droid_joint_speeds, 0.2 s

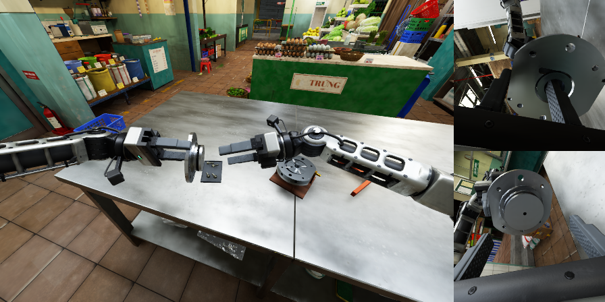R joints 60 45 -70 100 -42 41 -17, 441 -4 203, -1 97 -22, 56 -18 -81, 103. L joints 83 60 -102 101 2 50 -40, 429 97 230, -2 -100 -8, 37 7 -93, 49. Torso joints 364. Base. Head 0 40. Camera 126 0 486, 76 0 -64, 0 -100 0

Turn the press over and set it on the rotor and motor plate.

[-0.37, -0.13, 0.25, -0.11, 0.41, -0.02, -0.28, 0.06, -0.43, -0.21, 0.25, -0.09, 0.49, 0.02, -0.40, 0.92, -0.003, 0.000, 0.000, 0.00, 0.00, 0.00]
